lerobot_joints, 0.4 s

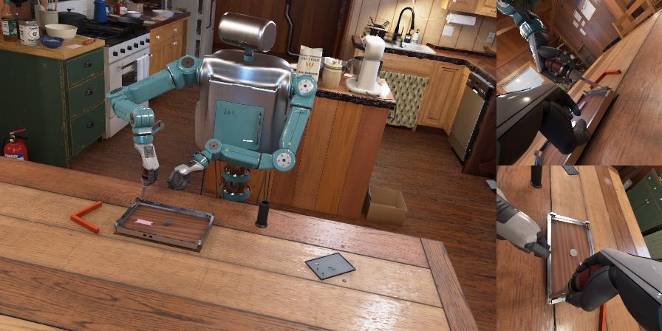R joints 58 51 -54 103 67 -84 -1, 465 -262 152, -25 -28 -93, 67 64 -37, 25, tips 16 25 124, 24 66 125, 7 66 124. L joints 35 -1 -81 93 -24 -63 63, 394 -175 74, 36 -21 -91, -78 47 -42, 3, tips 18 -34 106, 18 -60 108, 7 -44 74. Torso joints 318. Base. Camera 1770 231 911, -89 -9 -44, -16 98 12
{"right_j1.pos": 58.1, "right_j2.pos": 50.5, "right_j3.pos": -54.0, "right_j4.pos": 103.4, "right_j5.pos": 67.3, "right_j6.pos": -83.9, "right_j7.pos": -1.2, "right_grip.pos": 27, "right_thumb_x.pos": 15.5, "right_thumb_y.pos": 25.4, "right_thumb_z.pos": 124.2, "right_index_x.pos": 23.5, "right_index_y.pos": 66.0, "right_index_z.pos": 124.8, "right_middle_x.pos": 6.5, "right_middle_y.pos": 65.7, "right_middle_z.pos": 124.3, "left_j1.pos": 35.2, "left_j2.pos": -1.3, "left_j3.pos": -81.3, "left_j4.pos": 92.8, "left_j5.pos": -24.5, "left_j6.pos": -62.7, "left_j7.pos": 63.4, "left_grip.pos": 3, "left_thumb_x.pos": 17.6, "left_thumb_y.pos": -34.0, "left_thumb_z.pos": 106.4, "left_index_x.pos": 18.1, "left_index_y.pos": -60.1, "left_index_z.pos": 107.6, "left_middle_x.pos": 6.6, "left_middle_y.pos": -43.9, "left_middle_z.pos": 74.1, "t1.pos": 318.3, "forward.pos": 0.0, "left.pos": 0.0, "turn_left.pos": 0.0}

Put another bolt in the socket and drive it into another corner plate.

{"right_j1.pos": 57.8, "right_j2.pos": 50.7, "right_j3.pos": -53.9, "right_j4.pos": 103.4, "right_j5.pos": 67.2, "right_j6.pos": -83.6, "right_j7.pos": -1.3, "right_grip.pos": 11, "right_thumb_x.pos": 18.0, "right_thumb_y.pos": 58.4, "right_thumb_z.pos": 111.2, "right_index_x.pos": 21.5, "right_index_y.pos": 53.0, "right_index_z.pos": 120.8, "right_middle_x.pos": 5.9, "right_middle_y.pos": 52.6, "right_middle_z.pos": 118.5, "left_j1.pos": 35.2, "left_j2.pos": -1.2, "left_j3.pos": -81.3, "left_j4.pos": 92.8, "left_j5.pos": -24.5, "left_j6.pos": -62.7, "left_j7.pos": 63.4, "left_grip.pos": 3, "left_thumb_x.pos": 17.7, "left_thumb_y.pos": -34.5, "left_thumb_z.pos": 106.8, "left_index_x.pos": 18.4, "left_index_y.pos": -59.4, "left_index_z.pos": 107.6, "left_middle_x.pos": 6.5, "left_middle_y.pos": -44.0, "left_middle_z.pos": 74.2, "t1.pos": 318.3, "forward.pos": 0.0, "left.pos": 0.0, "turn_left.pos": 0.0}
